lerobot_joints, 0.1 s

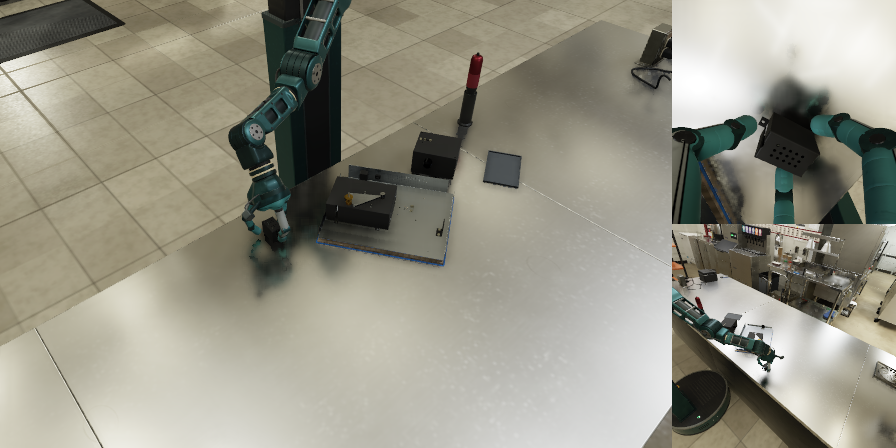R joints 67 48 41 37 -72 113, 360 -503 27, 0 1 -100, -99 10 0, 58, tips 0 -37 152, 32 19 153, -32 18 153. Torso joints 621. Base. Camera 1154 -1002 932, -54 48 -69, 67 74 0
{"j1.pos": 67.2, "j2.pos": 48.2, "j3.pos": 41.5, "j4.pos": 36.7, "j5.pos": -71.9, "j6.pos": 112.6, "grip.pos": 39, "thumb_x.pos": 0.0, "thumb_y.pos": -37.5, "thumb_z.pos": 152.2, "index_x.pos": 32.5, "index_y.pos": 18.7, "index_z.pos": 152.8, "middle_x.pos": -31.9, "middle_y.pos": 18.4, "middle_z.pos": 152.7, "t1.pos": 621.5, "forward.pos": 0.0, "left.pos": 0.0, "turn_left.pos": 0.0}

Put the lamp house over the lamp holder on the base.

{"j1.pos": 67.3, "j2.pos": 48.1, "j3.pos": 41.6, "j4.pos": 36.7, "j5.pos": -71.9, "j6.pos": 112.5, "grip.pos": 39, "thumb_x.pos": 0.0, "thumb_y.pos": -36.9, "thumb_z.pos": 152.4, "index_x.pos": 31.1, "index_y.pos": 17.9, "index_z.pos": 152.8, "middle_x.pos": -30.6, "middle_y.pos": 17.4, "middle_z.pos": 152.8, "t1.pos": 621.5, "forward.pos": 0.0, "left.pos": 0.0, "turn_left.pos": 0.0}
